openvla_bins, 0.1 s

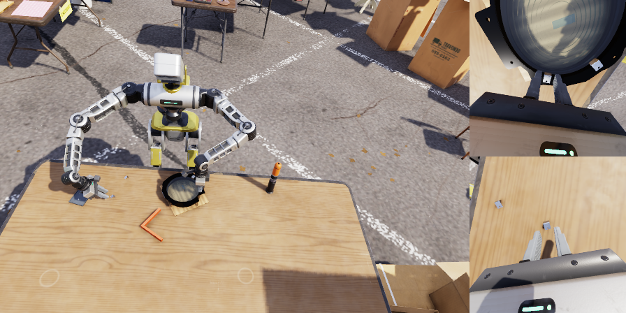R -668 193 1571, 45 45 77, 33 72 -61, 26. L -187 168 1640, -12 67 73, -1 -74 67, 24. Base. Camera 1396, 12 -67 -73

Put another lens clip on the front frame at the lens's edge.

132 129 132 128 126 125 60 128 128 128 128 128 128 56 128 128 128
